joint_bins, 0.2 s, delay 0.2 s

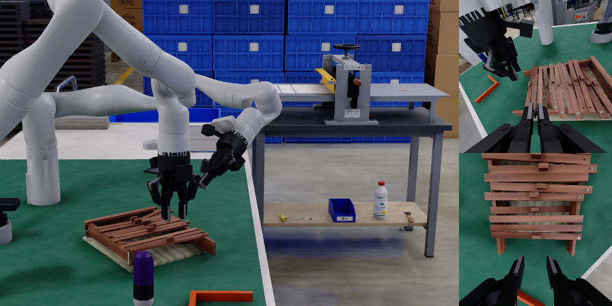R joints -4 38 -40 97 29 56 78, 487 -160 137, -1 -1 -100, 82 57 -1, 36. L joints -5 84 -82 42 -156 -93 -67, 558 -4 167, -55 -63 -55, -59 76 -28, 6. Camera 584 -1731 669, 2 97 -24, 100 -2 0

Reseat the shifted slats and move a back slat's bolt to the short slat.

148 138 131 117 126 142 117 89 110 147 122 141 121 139 105 0
